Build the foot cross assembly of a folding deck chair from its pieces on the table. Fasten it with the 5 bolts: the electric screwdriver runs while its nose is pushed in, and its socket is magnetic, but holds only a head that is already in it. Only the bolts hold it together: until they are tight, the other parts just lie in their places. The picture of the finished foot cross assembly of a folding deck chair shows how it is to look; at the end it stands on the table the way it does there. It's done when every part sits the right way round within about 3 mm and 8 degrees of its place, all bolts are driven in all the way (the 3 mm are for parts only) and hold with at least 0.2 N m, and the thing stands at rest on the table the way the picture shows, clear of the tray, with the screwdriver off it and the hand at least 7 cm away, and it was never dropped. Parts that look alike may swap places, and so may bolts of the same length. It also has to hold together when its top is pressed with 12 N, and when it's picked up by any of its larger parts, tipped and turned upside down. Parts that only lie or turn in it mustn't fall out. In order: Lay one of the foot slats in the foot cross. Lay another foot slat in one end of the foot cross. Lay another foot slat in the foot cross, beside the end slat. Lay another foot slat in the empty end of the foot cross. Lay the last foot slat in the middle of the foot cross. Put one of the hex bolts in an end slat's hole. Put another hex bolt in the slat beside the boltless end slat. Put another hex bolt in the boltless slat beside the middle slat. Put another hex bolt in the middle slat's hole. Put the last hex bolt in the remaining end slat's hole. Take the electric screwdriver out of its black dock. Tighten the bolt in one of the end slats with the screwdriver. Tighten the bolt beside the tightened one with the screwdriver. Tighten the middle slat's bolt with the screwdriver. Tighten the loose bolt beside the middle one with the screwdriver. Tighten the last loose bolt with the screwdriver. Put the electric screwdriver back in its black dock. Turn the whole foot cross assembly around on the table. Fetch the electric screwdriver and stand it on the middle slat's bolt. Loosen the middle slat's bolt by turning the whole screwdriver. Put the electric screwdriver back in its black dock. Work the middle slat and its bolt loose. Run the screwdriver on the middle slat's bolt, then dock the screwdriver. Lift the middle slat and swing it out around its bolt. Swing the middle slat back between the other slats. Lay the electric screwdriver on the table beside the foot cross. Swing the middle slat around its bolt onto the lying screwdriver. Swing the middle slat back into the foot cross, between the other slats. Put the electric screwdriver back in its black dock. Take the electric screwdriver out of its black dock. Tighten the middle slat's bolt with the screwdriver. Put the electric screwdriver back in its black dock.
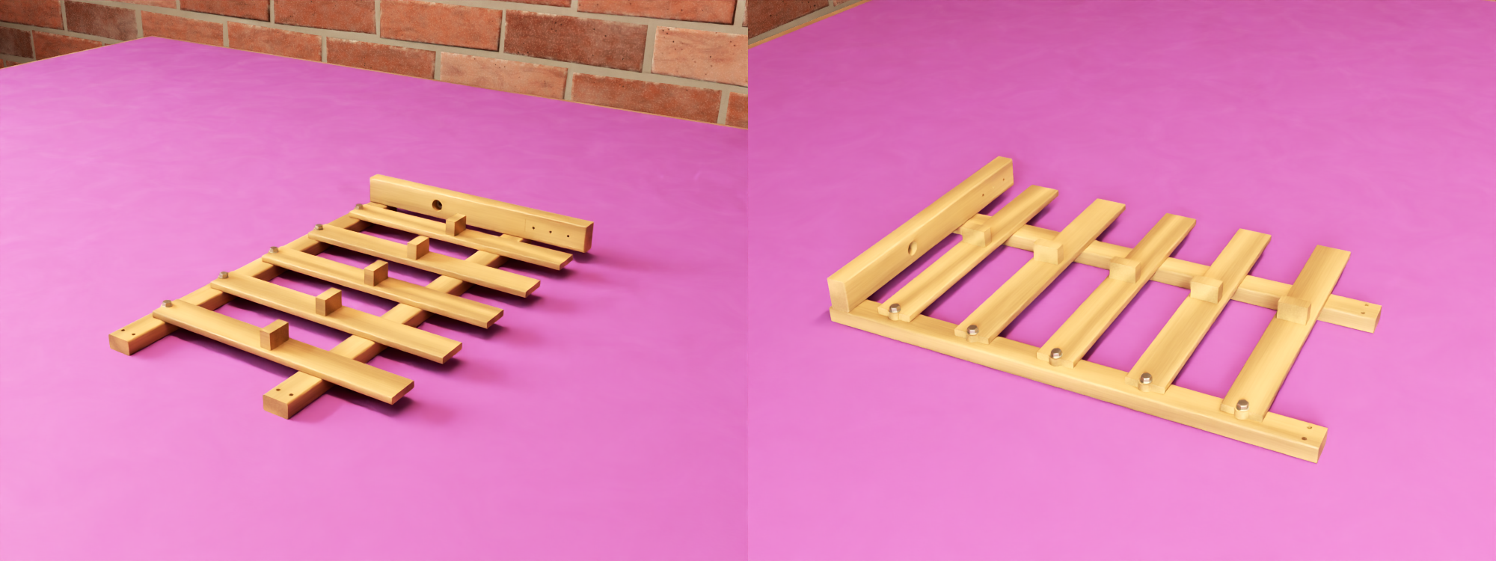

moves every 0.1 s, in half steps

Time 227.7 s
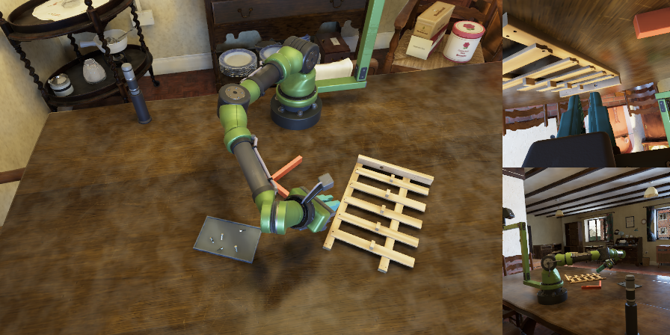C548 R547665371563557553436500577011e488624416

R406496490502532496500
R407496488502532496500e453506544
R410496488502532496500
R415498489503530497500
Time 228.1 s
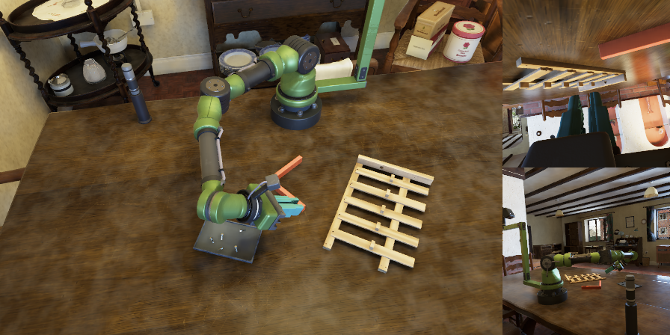C548 R524664368578553533461501592011e477626427

R417508487503528497500e488462519
R414516487500528497500e498444510
R413520488499530499500e500466508
R418526491500526497500e497498506
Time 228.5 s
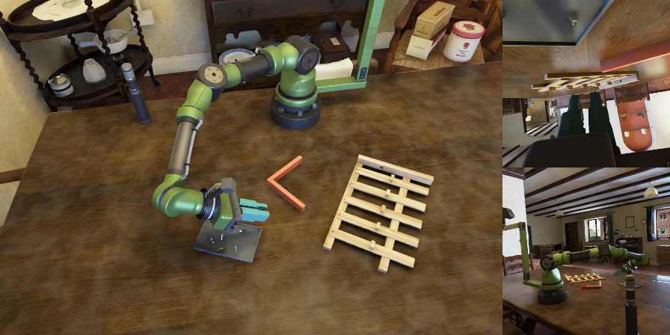C548 R505667366585551515482500598011e475618430

R434528493500522497500
R456526494501514499500e502514496
R475520496500508500500
R489512497e504500493
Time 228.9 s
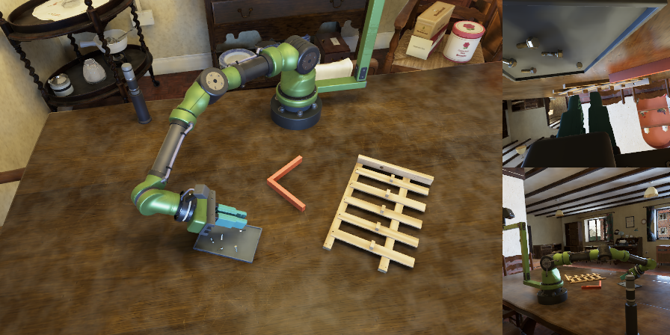C548 R494672364586550505494500600011e475621429

hold
hold
hold
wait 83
R500502500
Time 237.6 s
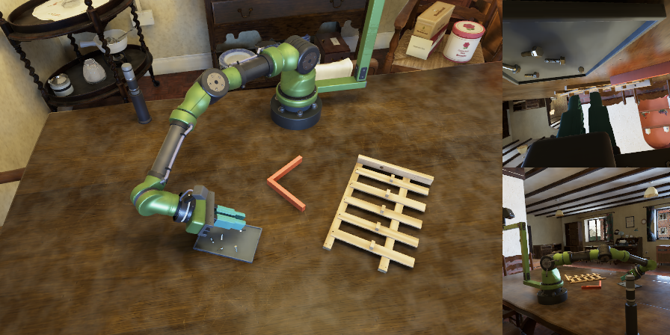C548 R494673364586550505494500600011e475621429

R500504500
R500508500e506498495
R500512500
R500512500
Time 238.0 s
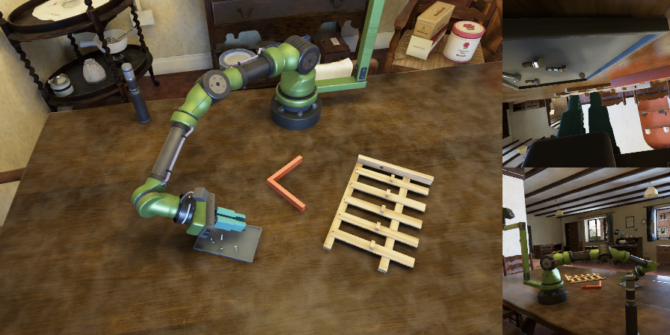C548 R494675364586550505494500600011e476621428

R499516501e504504493
R499518501
R501516501
R501514501e506502495
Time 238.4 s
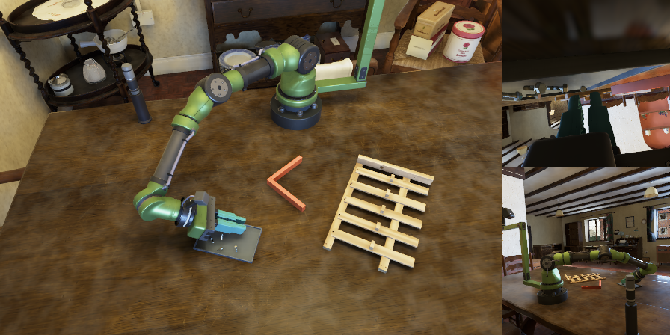C548 R494679365587550505494500600011e477622427

R500510500
R500504497
Re507498493
R500500497
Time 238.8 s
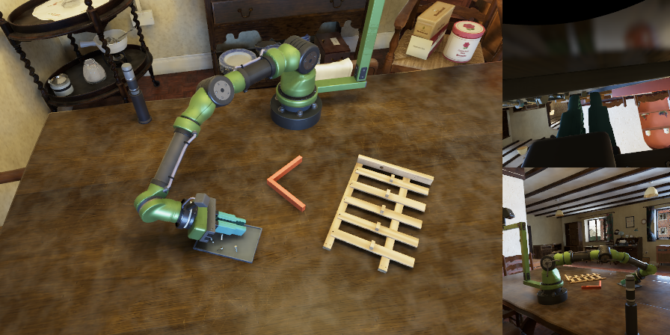C548 R494680364586550505494500600011e478622425

hold
hold
R499502499e507498493
R499504499
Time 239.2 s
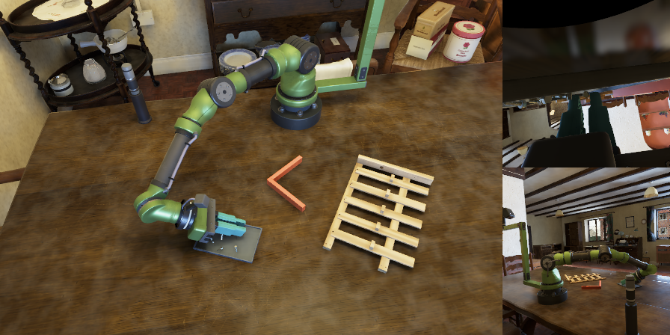C548 R493680364586550505494500600011e479622424

R501504499
hold
R501502501
hold
hold
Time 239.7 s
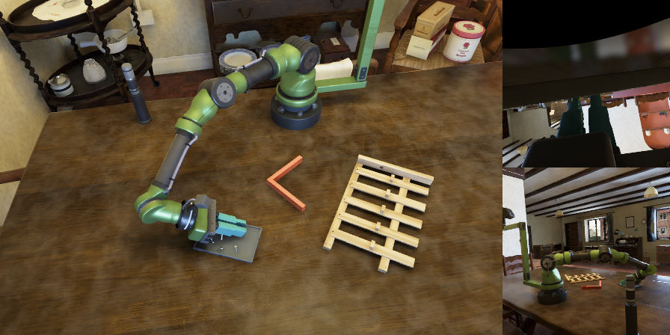C548 R494680364586550505494500600011e479622424

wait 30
R500502500500500500489
hold
hold
hold
hold
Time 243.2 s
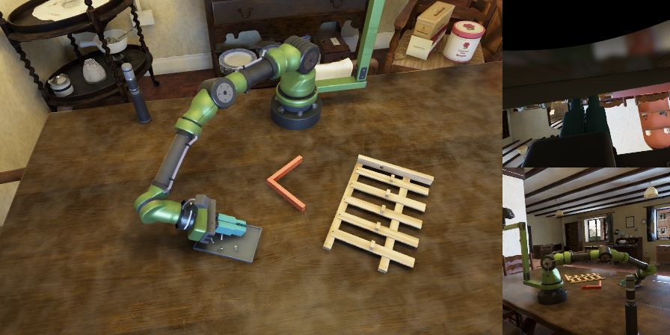C548 R494680364587550505494500600006e479623424

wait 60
R500500500
R501494499
R503484500501500501500
R508470500500498506500
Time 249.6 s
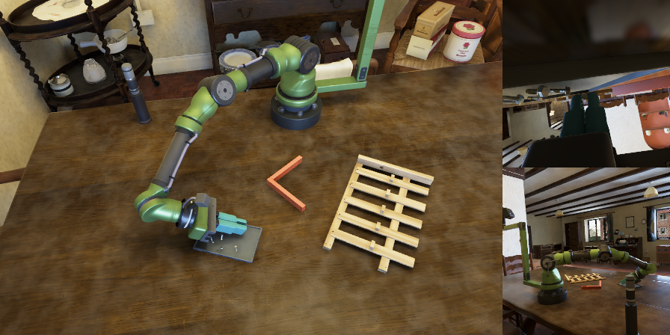C548 R494678364586551505494500600006e479621424

R514464500498494513500
R527470502498490518500
R538482503496486525500
R544492503495484530500
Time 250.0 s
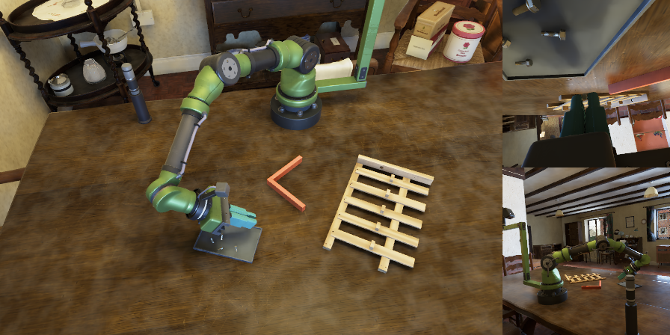C548 R501673364576564511485501599006e483607425

R544498503493484531500
R545500502490482531500
R545502502490482531500
R545502502489482532500
